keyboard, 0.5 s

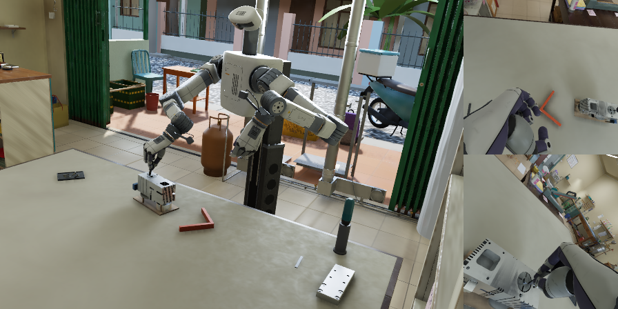R -275 626 1517, -21 97 9, -76 -11 -65, 0, tips 14 43 124, 17 48 124, 7 45 62, -10 43 56, -22 42 51. L 44 466 1354, -41 71 56, 25 -51 82, 11, tips 18 -29 106, 17 -66 108, 6 -43 74, -10 -40 66, -21 -39 60. Base. Camera 778, 3 34 94, 100 -9 0

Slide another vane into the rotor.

R> a5 f8 w5 k5 l5
